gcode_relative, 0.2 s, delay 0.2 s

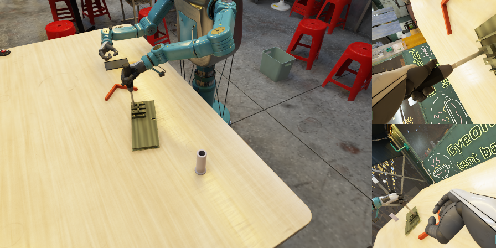R 571 -79 129, -34 92 -20, 94 33 -4, 4, tips 18 33 106, 18 60 108, 6 44 74. L 641 302 192, 72 56 -41, -60 80 4, 0, tips 67 -96 78, 21 -31 71, 5 -29 59. Base. Camera 839 1181 833, -36 -61 -71, -87 50 1

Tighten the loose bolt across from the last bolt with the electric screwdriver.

T2 G91 G1 X-0.2 Y0.6 Z-2.1
